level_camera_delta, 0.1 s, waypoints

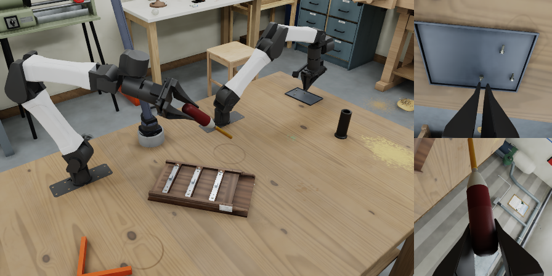R -49 502 840, 93 28 -23, 36 -63 69, 35. L 449 753 1466, 12 99 6, -55 1 84, 9. Camera 782, -1 58 82, 100 2 0

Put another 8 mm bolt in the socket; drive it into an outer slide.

R500500500500500500495 L502504498500500500500
